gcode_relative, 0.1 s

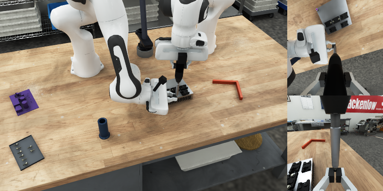R 521 -33 107, 30 95 -10, 95 -31 -1, 3. L 525 -23 282, 0 0 -100, 34 94 0, 34. Camera 1307 -427 917, -70 22 -68, 30 95 0

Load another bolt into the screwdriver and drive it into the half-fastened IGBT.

T1 G91 G1 X0.0 Y0.0 Z0.0 A0.0 B0.0 C0.0 S5.5
T2 G91 G1 X0.1 Y0.0 Z-2.1 A0.0 B0.0 C0.0 S0.0
